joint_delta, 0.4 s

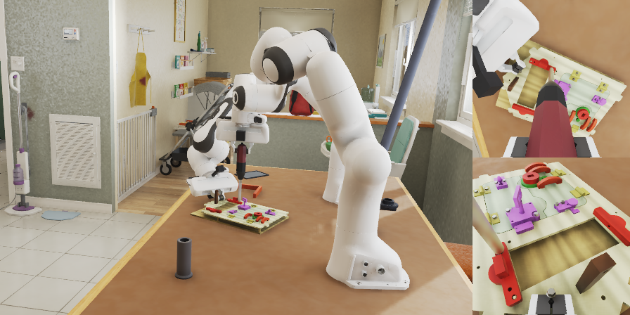R joints -12 49 27 107 34 66 38, 534 -109 38, -56 66 -50, 77 64 0, 2. L joints -5 28 59 112 -28 56 -22, 456 -99 236, 0 -2 -100, -100 0 0, 34. Camera 208 1623 590, 15 -96 -22, -99 -16 4

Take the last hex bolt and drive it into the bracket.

R501502499500499497499499 L498498504496506508497466
